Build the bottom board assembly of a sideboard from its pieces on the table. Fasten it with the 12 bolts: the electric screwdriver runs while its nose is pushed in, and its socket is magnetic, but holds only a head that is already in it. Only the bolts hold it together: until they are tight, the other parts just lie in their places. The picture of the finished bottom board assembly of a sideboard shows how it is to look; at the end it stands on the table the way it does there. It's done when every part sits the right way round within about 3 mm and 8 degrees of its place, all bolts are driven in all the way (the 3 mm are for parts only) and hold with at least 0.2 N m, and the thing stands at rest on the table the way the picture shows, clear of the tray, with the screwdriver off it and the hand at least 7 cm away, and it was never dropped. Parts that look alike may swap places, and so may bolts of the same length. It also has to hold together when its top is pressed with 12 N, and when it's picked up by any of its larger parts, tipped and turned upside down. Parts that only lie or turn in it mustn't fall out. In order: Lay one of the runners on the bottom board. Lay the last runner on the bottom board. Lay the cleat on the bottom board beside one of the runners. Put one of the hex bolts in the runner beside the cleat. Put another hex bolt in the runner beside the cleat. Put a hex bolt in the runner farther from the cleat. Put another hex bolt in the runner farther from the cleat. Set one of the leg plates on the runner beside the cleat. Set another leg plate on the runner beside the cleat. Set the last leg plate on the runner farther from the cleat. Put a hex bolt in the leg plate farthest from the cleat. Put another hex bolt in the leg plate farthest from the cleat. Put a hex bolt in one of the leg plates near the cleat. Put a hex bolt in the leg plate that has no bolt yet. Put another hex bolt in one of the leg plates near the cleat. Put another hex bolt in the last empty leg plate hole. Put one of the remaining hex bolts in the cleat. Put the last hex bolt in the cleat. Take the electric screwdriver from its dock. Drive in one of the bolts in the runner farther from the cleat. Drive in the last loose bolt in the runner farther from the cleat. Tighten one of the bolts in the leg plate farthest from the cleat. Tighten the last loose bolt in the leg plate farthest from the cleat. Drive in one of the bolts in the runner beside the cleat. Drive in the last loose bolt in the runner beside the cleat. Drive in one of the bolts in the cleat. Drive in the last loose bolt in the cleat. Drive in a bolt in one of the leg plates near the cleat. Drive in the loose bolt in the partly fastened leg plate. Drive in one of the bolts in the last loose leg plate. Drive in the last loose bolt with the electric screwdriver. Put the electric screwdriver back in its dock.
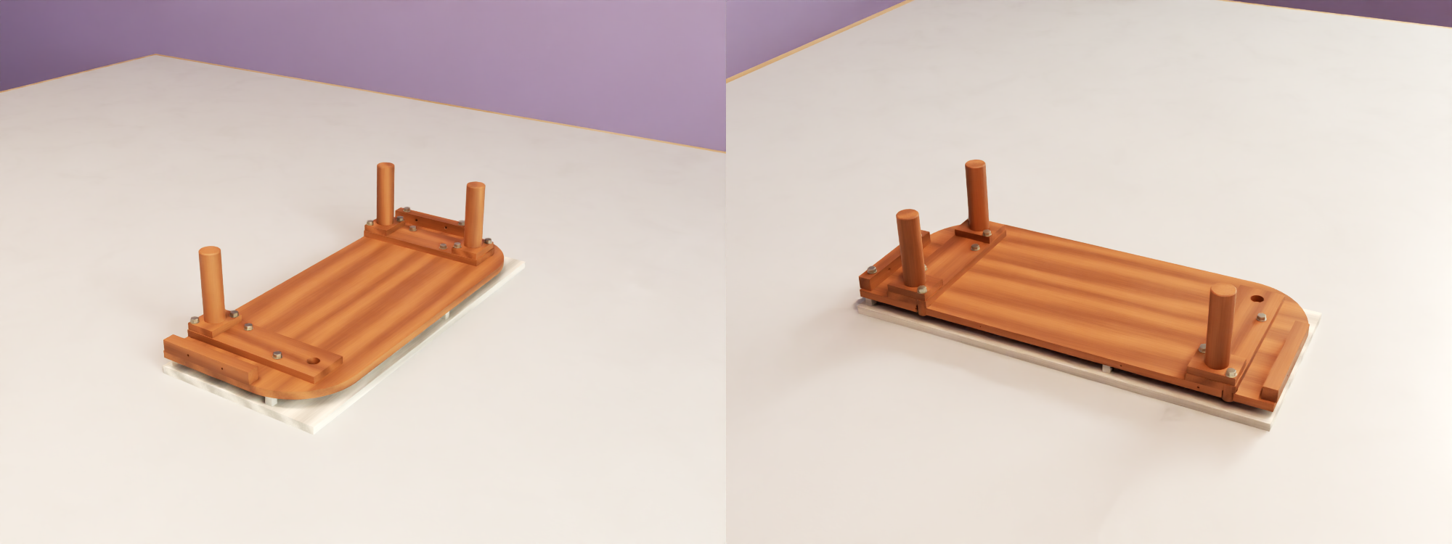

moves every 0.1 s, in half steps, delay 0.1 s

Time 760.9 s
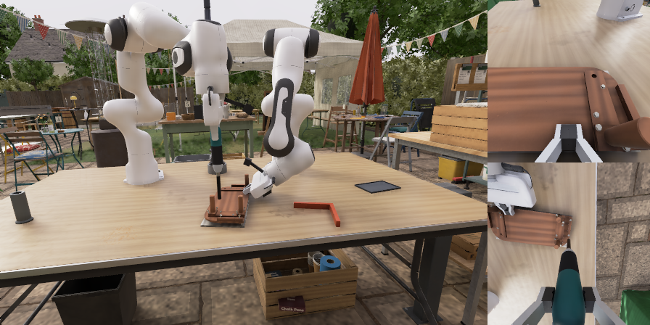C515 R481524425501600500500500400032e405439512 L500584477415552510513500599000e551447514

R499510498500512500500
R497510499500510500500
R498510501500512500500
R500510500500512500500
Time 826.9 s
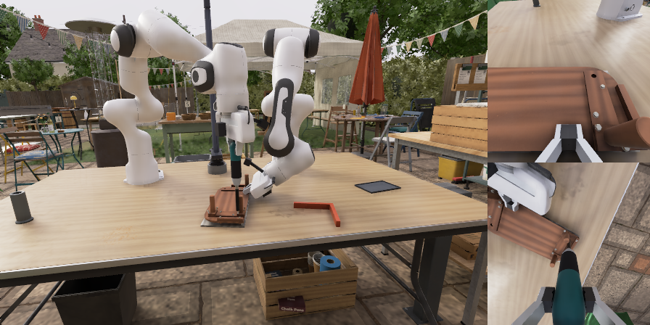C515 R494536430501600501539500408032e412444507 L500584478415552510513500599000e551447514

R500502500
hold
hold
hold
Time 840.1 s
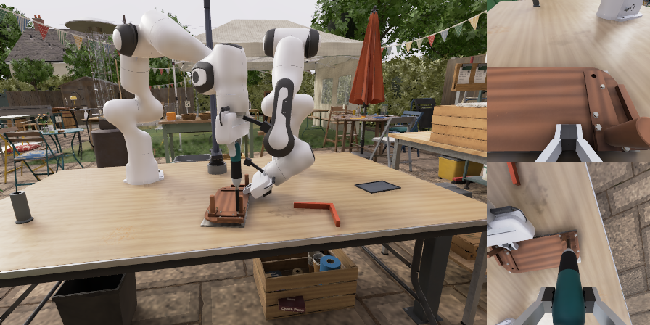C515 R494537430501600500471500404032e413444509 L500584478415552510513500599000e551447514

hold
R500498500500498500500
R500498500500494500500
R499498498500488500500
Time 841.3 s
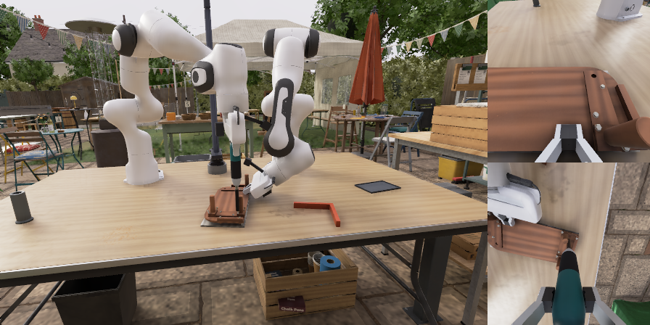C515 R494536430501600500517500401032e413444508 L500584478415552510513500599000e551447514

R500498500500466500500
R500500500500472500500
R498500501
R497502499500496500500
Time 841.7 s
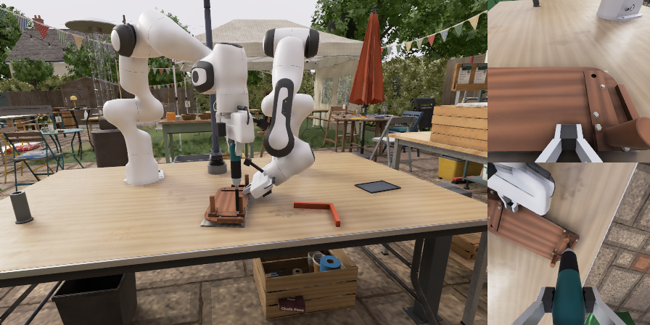C515 R494537430501600501539500408032e412444507 L500584478415552510513500599000e551447514

R499500498
hold
hold
R500502500
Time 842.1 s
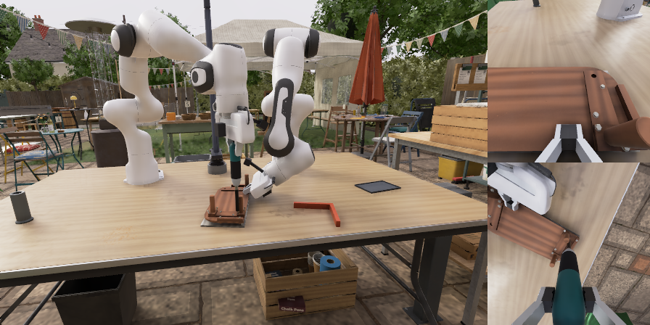C515 R494537430501600501539500408032e412444507 L500584478415552510513500599000e551447514

hold
hold
R500502500
hold
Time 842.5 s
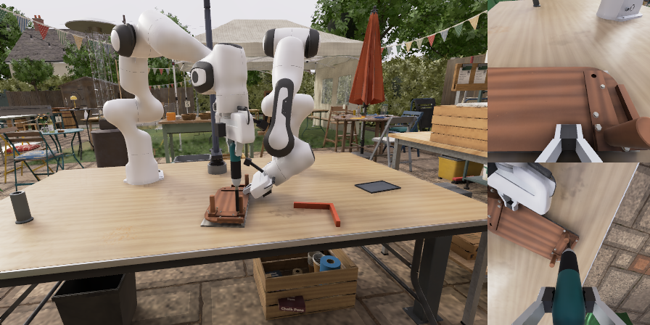C515 R494537430501600501539500408032e412444507 L500584478415552510513500599000e551447514

hold
hold
hold
hold
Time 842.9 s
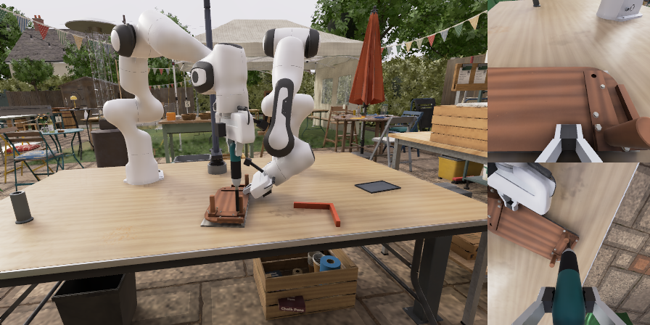C515 R494537430501600501539500408032e412444507 L500584478415552510513500599000e551447514

hold
hold
hold
hold
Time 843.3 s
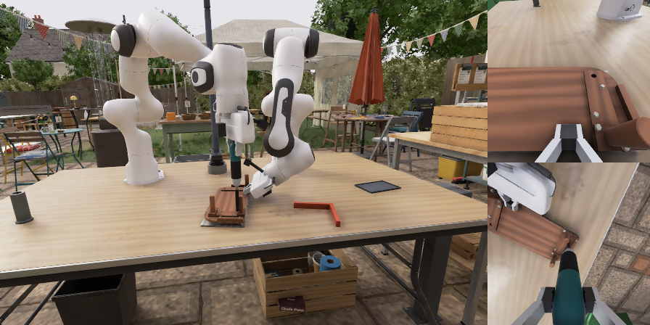C515 R494537430501600501539500408032e412444507 L500584478415552510513500599000e551447514

hold
R500500500
hold
R500498500500504500500
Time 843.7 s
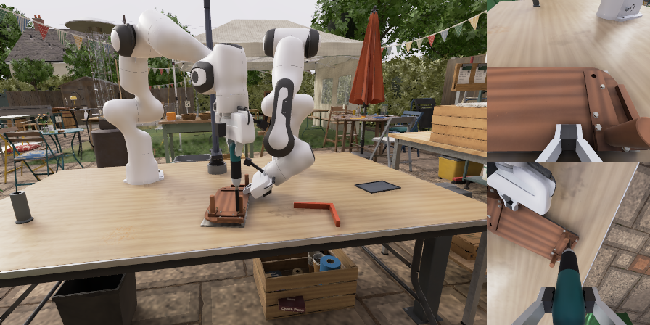C515 R494537430501600501539500408032e412444507 L500584478415552510513500599000e551447514

R500496500500514500500
R500496500500526500500
R500498500500532500500
R500498500500534500500
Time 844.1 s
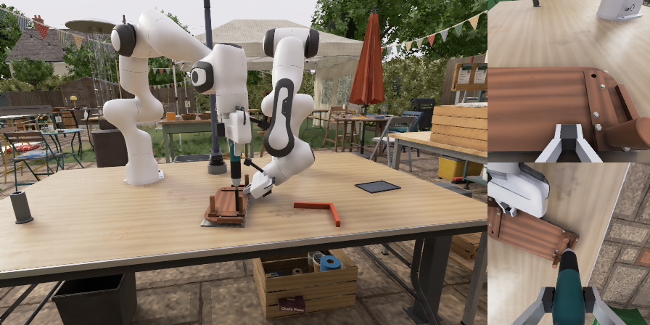C515 R494537430501600500526500403032e412444508 L500584478415552510513500599000e551447514

R500498500500534500500
R502498499500534500500
R500498500500534500500
R501498502500534500500
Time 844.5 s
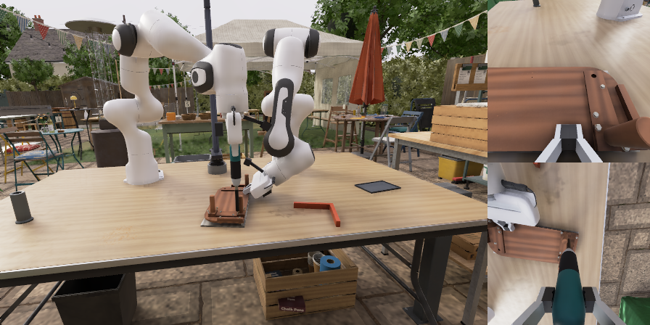C515 R494537430502600500501500400032e413444508 L500584478415552510513500599000e551447514

R501498502500534500500
R502498499500534500500
R499498498500528500500
R500500500500516500500
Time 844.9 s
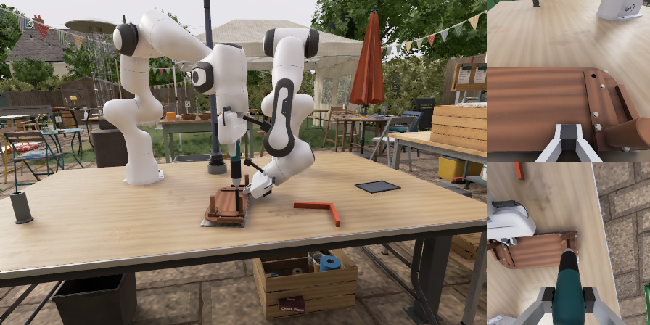C515 R494537430502600500476500403032e413444509 L500584478415552510513500599000e551447514

R499500503500506500500
hold
R500500500
hold
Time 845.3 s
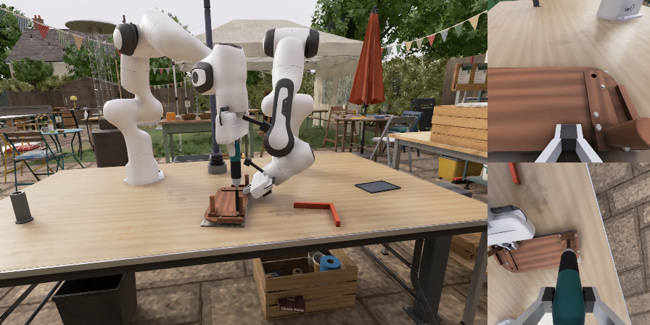C515 R494537430502600499471500404032e413443509 L500584478415552510513500599000e551447514

R499502498
hold
R500502500
hold
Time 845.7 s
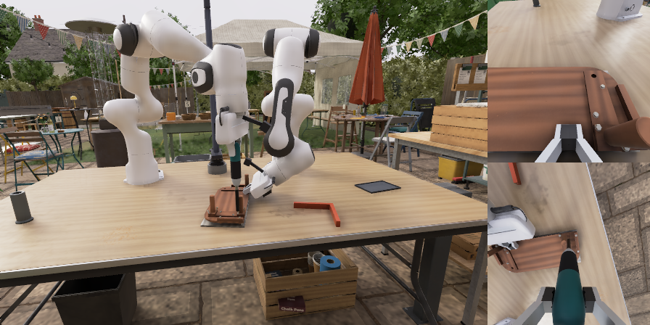C515 R494537430502600500471500404032e413444509 L500584478415552510513500599000e551447514

hold
hold
hold
hold
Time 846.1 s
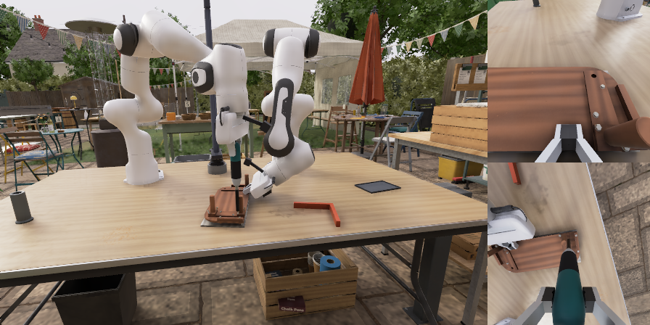C515 R494537430502600500472500404032e413444509 L500584478415552510513500599000e551447514

hold
hold
hold
hold
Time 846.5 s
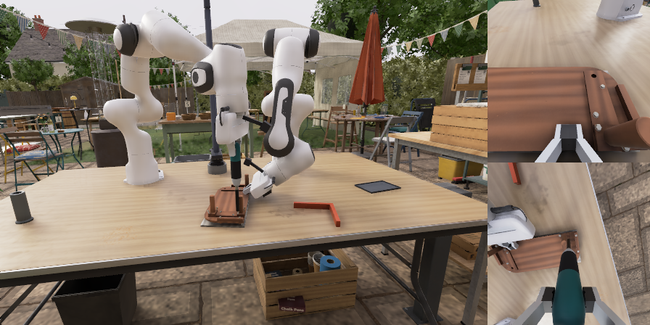C515 R494537430502600500471500404032e413444509 L500584478415552510513500599000e551447514

hold
hold
R500500500
hold
